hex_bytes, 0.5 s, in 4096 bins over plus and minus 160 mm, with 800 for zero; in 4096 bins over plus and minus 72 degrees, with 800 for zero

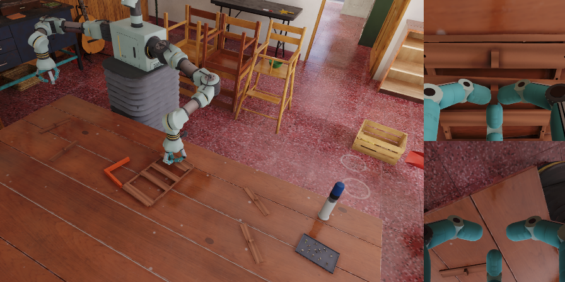R -867 857 1478, 0 100 0, 99 0 16, 30, tips 0 -23 133, 20 11 133, -20 11 132. L -111 962 987, 0 100 0, 100 0 -9, 9, tips 0 12 132, 11 -6 132, -11 -6 132. Base. Camera 997, 5 64 77, 100 -8 0

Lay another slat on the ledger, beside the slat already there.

800800800800800800CAE80080080080080080080080080080C8088A97E28017BDF5B8008008008008008007F77F9814800800800
